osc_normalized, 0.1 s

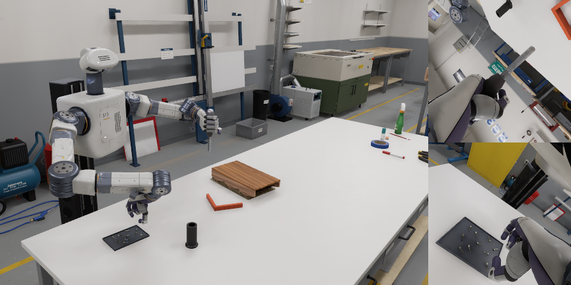R 442 -290 64, -8 -6 -100, -94 35 5, 23, tips 17 20 107, 16 72 108, 6 44 74, -10 40 66, -21 39 60. L 620 146 341, 98 18 -8, -17 96 21, 0, tips 35 -64 103, 20 -38 68, 6 -36 69, -9 -30 68, -21 -28 66. Base. Camera 1168 -1323 815, -35 88 -33, 92 38 3

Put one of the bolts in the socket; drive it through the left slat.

[0.001, -0.003, -0.053, 0.001, 0.001, 0.007, 0.81, -0.001, 0.009, 0.001, 0.003, -0.024, 0.001, 0.000, 0.000, 0.000, 0.000, 0.000, 0.000, 0.000, 0.000, 0.000, 0.000, 0.000, 0.000, 0.000, 0.000, 0.000, 1.00, 0.000, 0.000, 0.000, 0.000, 0.000, 0.000, 0.000, 0.000, 0.000, 0.000, 0.000, 0.000, 0.000, 0.000, 0.000, 0.000, 0.000, 0.000]
